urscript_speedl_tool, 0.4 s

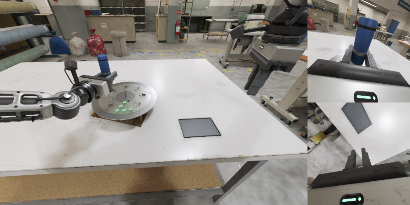R 274 180 293, 0 100 -1, 31 1 95, 18. L -176 210 454, 29 0 96, 96 0 -29, 34. Base. Head -4 38. Camera 397, 0 62 79, 100 0 0

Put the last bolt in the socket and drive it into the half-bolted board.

speedl(in_tool([0.000, 0.000, 0.000, 0.00, 0.00, 0.00]), a=5) # right
rq_move(214) # right
speedl(in_tool([0.000, 0.001, 0.004, 0.00, 0.00, 0.00]), a=5) # left
rq_move(255) # left
set_base([0.000, 0.000, 0.000])
set_head([0.00, 0.00])
